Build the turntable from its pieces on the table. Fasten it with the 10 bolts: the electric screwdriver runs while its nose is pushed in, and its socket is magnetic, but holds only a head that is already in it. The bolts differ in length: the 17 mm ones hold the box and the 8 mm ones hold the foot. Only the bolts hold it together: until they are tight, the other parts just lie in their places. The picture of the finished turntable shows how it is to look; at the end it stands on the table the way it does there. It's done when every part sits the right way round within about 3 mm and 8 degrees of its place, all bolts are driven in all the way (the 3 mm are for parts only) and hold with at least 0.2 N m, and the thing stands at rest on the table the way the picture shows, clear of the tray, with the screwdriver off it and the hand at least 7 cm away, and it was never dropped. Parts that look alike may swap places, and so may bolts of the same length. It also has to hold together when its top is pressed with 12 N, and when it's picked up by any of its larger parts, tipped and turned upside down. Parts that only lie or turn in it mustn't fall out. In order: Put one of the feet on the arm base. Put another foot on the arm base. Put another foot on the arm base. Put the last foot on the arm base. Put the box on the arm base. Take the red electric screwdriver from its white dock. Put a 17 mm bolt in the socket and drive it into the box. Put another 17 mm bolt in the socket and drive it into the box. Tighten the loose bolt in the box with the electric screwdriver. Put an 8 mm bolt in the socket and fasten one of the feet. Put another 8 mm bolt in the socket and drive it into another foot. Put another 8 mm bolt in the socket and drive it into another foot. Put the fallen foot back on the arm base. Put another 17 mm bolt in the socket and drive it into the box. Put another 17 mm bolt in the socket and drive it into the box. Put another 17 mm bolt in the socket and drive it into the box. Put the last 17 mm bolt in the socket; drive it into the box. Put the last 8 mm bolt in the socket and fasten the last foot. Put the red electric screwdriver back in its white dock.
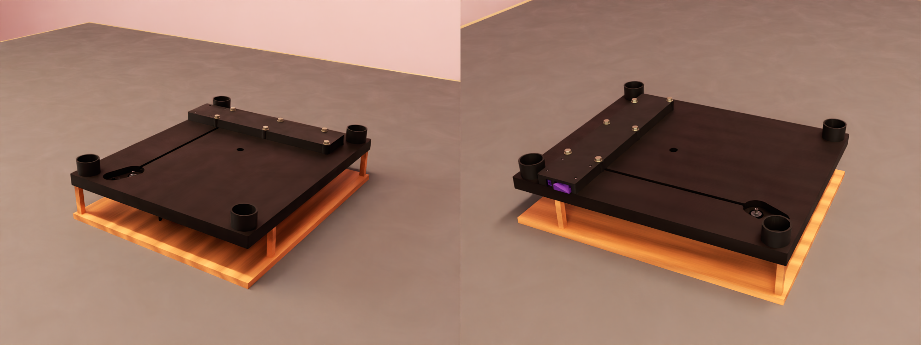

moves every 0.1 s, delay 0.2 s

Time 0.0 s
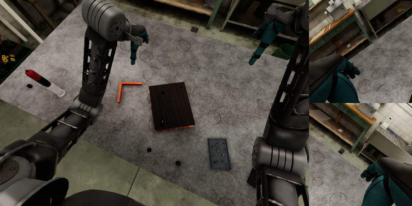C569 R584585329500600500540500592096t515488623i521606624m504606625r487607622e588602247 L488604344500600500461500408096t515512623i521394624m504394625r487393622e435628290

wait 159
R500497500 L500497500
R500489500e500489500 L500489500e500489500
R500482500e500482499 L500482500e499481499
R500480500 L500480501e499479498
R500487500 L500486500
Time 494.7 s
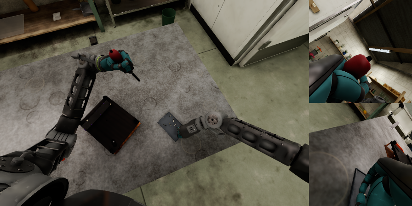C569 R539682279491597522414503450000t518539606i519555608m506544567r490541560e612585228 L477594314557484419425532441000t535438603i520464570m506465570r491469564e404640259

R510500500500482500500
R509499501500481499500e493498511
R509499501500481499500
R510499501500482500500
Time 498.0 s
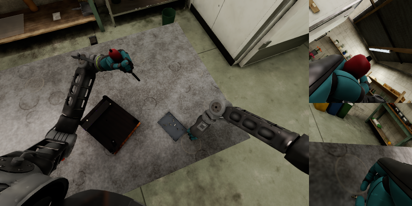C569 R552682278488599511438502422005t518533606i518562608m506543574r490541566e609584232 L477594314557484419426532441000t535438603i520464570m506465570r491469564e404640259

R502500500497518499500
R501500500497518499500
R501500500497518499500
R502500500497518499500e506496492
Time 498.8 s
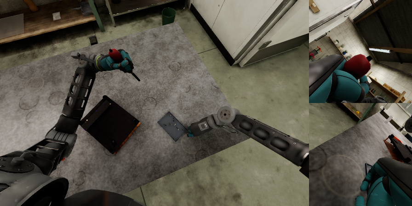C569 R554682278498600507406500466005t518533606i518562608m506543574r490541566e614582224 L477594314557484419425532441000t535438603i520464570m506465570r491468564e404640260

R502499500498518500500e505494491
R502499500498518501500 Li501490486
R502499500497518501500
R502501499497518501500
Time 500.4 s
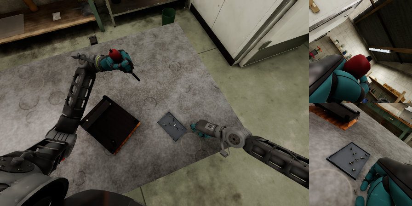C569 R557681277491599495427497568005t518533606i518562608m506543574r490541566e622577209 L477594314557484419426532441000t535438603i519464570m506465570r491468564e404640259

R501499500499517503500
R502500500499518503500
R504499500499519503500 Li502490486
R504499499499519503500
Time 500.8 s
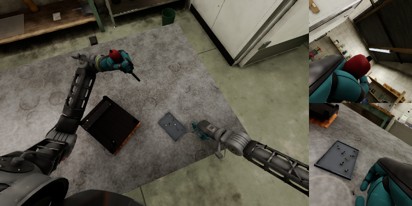C569 R558681277486599496446496584005t518533606i518562608m506543574r490541566e623580204 L477594314557484419426532441000t535438603i519464570m506465570r491468564e404640259

R503499500500518503500 Lm500492488
R502500500500518503500
R502500499500515502500
R501500500501508501500
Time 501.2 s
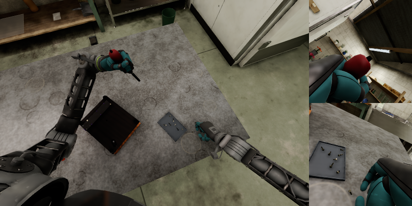C569 R559681277481598499472496596005t518533606i518562608m506543574r490541566e623589192 L477594314557484419426532441000t535438603i520464570m506465570r491468564e404640259

hold
hold
R500500500
hold
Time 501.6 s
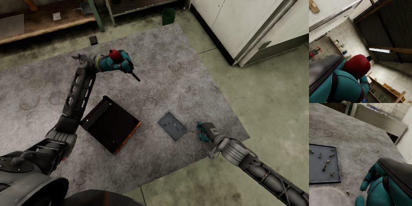C569 R559681277479598502486495599005t518533606i518562608m506543574r490541566e622593188 L477594314557484419425532441000t535438603i520464570m506465570r491469564e404640259

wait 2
R500500500500503500500
R501500499500510502500
R501500499500515503500
R501499499500514502500
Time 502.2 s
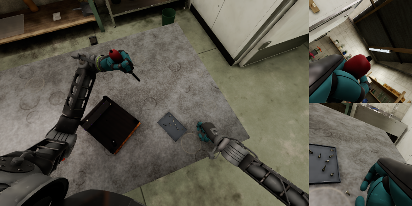C569 R560681277479598503487494599005t518533606i518562608m506543574r490541566e622593187 L477594314557484419426532441000t535438603i520464570m506465570r491469564e404640259

R501499500500510501500
hold
hold
hold
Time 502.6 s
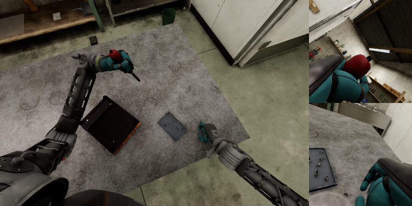C569 R560680276477597507506495600005t518533606i518562608m506543574r490541566e621597184 L477594314557484419426532441000t535438603i520464570m506465570r491469564e404640259

hold
hold
hold
hold
hold
hold
hold
hold
hold
Li502490485
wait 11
R499501500500501500500
R495504502499502500500
R489508503499504501500
R485512503499506501500 Li501490486
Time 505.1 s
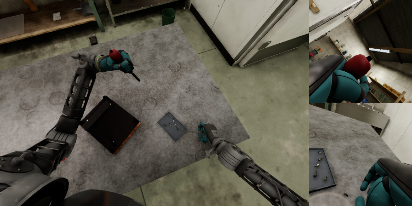C569 R560681276477597507507495600005t518533606i518562608m506543574r490541566e621597183 L477594314557484419426532441000t535438603i520464570m506465570r491469564e404640259

R485514502499506500500e493516511
R491512502499504499500 Lm499491488
R497509501
R500506500
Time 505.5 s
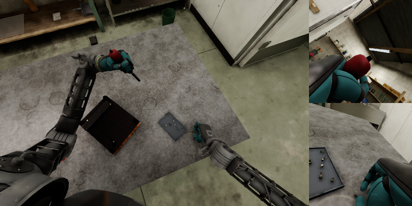C569 R554685277476597507515496599005t518533606i518562608m506543574r490541566e618603187 L477594314557484419425532441000t535438603i520464570m506465570r491469564e404640259

R500504500
Lm500491488
hold
Rt499499502
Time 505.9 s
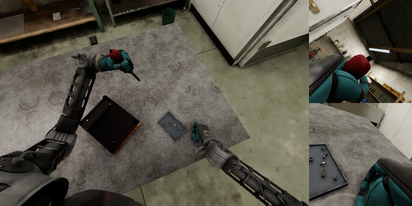C569 R554687278477597507516497599005t518533605i518562608m506543574r490541566e617605188 L477594314557484419425532441000t535438603i519464570m505465570r491468564e404640259

Lm501491488
hold
Rt499499502
hold
Rt500501501i500498500
R501504500t500502500i500498499m500500499 Li502490486
R501504501t500503499i500497499m500500497r500500497
Rm500500497
Rm500500497r500500497
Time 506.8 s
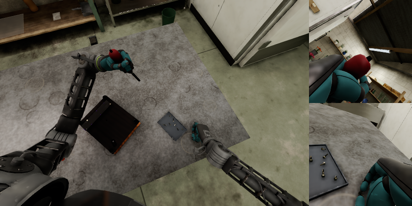C569 R553687278477597507516497599004t518533605i518560607m506543573r490541566e617605188 L477594314557484419426532441000t535438603i520464570m506465570r491469564e404640259

Rt500502501i500499500m500500497r500500497
Ri500499500m500500497
Rm500500497r500501498
R501502500t500502501i500499500m500501498r500501498
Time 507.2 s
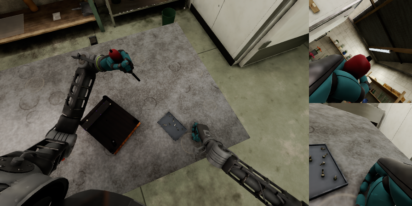C569 R554688278477597507516497599000t518536604i518558607m507543569r490541561e617605189 L477594314557484419426532441000t535438603i520464570m506465570r491469564e404640259

Ri500499500
R501502500i500499500 Lm500491488
Ri500499500
Rt499501500i500499500
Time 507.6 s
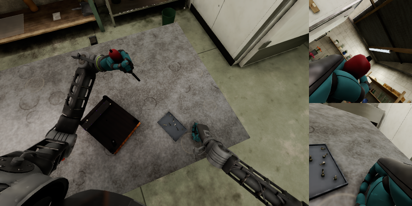C569 R554688278477597507516497599000t518537605i519557607m507544567r490542559e617605188 L477594314557484419426532441000t535438603i520464570m506465570r491469564e404640259

hold
hold
Rt500501501i500499500
R500501500 Lr500490491
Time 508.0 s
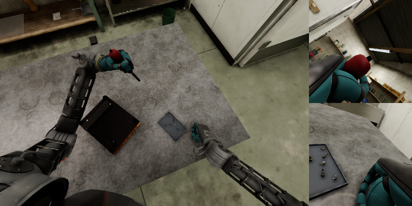C569 R554688278477597507516497599000t518538604i519556607m507544567r490542559e617605188 L477594314557484419425532441000t535438603i520464570m506465570r491469564e404640259

hold
R501501501t500501500
Ri500499500
hold
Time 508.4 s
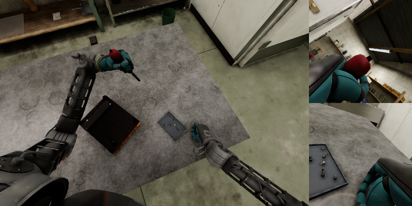C569 R554688278477597507516497599000t518539605i519556607m507544567r490542559e617605188 L477594314557484419426532441000t535438603i520464570m506465570r491468564e404640259

Ri500499500
Rt499501501
Ri500499500
Lr499490491
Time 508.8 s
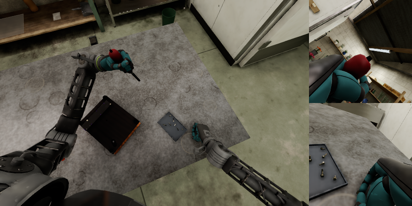C569 R554688278477597507516497599000t518539604i519555607m507544567r490542559e617605188 L477594314557484419425532441000t535438603i520464570m506465570r491468564e404640259

Rt500501500
Ri500499500
Rt500503499i501497499m500500499
R500500500t500504498i501496498m500501498r500501498
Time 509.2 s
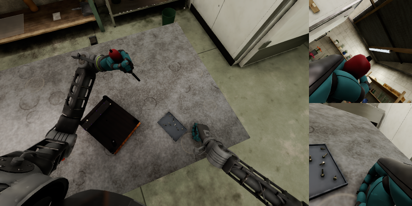C569 R554688278477597507516497599000t518540605i519554607m507544567r490542559e617605188 L477594314557484419425532441000t535438603i520464570m506465570r491468564e404640259

R500499501t500505498m500500497
R499498501i500496498m500501498r500501498
R499496501m500500498 Li502490485
R499494500
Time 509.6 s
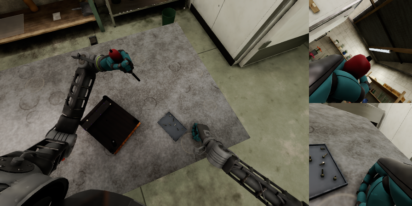C569 R554687278477597507516497599000t518541605i519554607m507545564r490543557e617605188 L477594314557484419425532441000t535438603i520464570m506465570r491468564e404640259

R500493500r500500499
R500492500
R500494500 Lm499491489
hold
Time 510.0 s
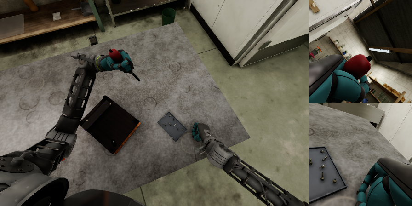C569 R554685278477597507516497599000t518541605i519554607m507545563r490543556e618604188 L477594314557484419426532441000t535438603i520464570m506465570r491468564e404640259

hold
Lr499490491
hold
Lm500491488
hold
hold
hold
Lm501491488
Li501490486
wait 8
Rt501505498
hold
Lm500492488
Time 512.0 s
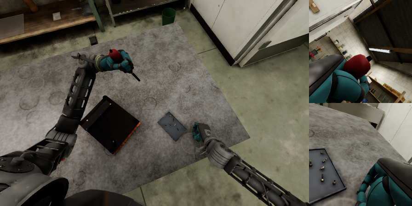C569 R554684278477597507516497599000t518541605i519554607m507545563r490543556e618603188 L477594314557484419425532441000t535438603i519464570m506465570r491468564e404640259

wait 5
Li502490485
hold
hold
R500498500
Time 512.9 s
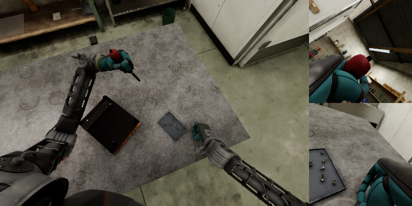C569 R554684278477597507516497599000t518541605i519554607m507545563r490543556e618603188 L477594314557484419425532441000t535438603i520464570m506465570r491469564e404640259

R500489500
R500477501500500501500
R499466504501498505500
R497459507501496509500 L501500499
R495460509502494512500 L508503493501500499500
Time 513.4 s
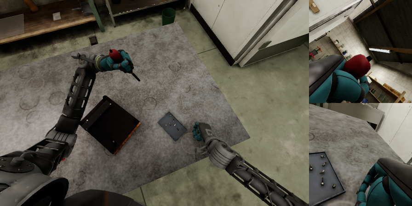C569 R553679278477597507516497599000t518541605i519554607m507545563r490543556e619601187 L477594314557484419425532441000t535438603i520464570m506465570r491469564e404640259

R494468510502493514500 L516506485502500498500
R495481510501493516500 L525509476502500497500
R495493510501492517500e504488509 L531511471502500496500
R495499510501493516500 L532510471502500496500
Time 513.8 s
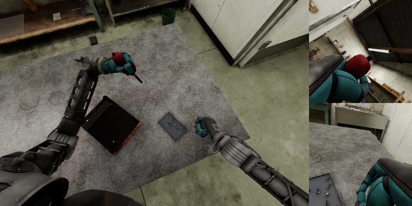C569 R551663281461592507508496600000t518541605i519554607m507545563r490543556e622593185 L481595311557484419426534442000t535438603i520464570m506465570r491469564e405641257

R494501510501493515500e502485521 L529509473503500496500
R495502508501494512500 L522507479i502490486
R497501506500497508500 L516506485502500498500
R498501505500498506500e500498509 L513505489
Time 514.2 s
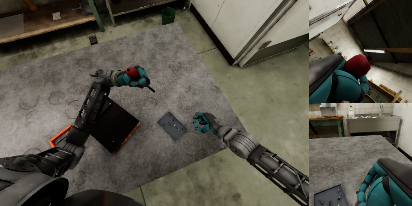C569 R547660285440580502498496600000t518541605i519554607m507545563r490543556e624587191 L494599299555483419428540443000t535438603i520464570m506465570r491469564e412645248

R497501505500498506500 L512504490501500499500
R498501505500498506500 L512504490501500498500
R496501504500496507500 L515506487502500498500e502499493
R495502507499494511500 L524509479502499497500e498499493
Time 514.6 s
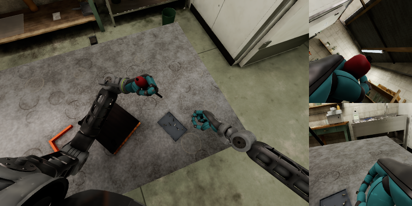C569 R546661288432573500494495600000t518541605i519554607m507545563r490543556e623586196 L500602294555482418429542443000t535438603i520464570m506465570r491469564e415647244

R494502510499493515500 L531511473502499496500e500500492
R494501510499493517500 L534511469503500496500e502502494
R494500510499493516500 L532511471503500496500e500500499
R493499511498493516500 L528513478502500497500e502501500
